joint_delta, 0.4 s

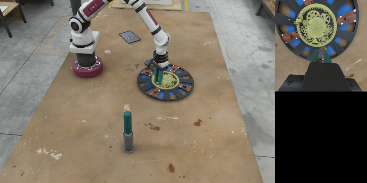R joints 18 42 97 -13 48 -72, 405 -133 817, -1 0 -100, 67 -74 -1, 17. Camera 385 -996 1563, -7 72 -69, 100 10 0

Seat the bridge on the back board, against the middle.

R432492509506494919505
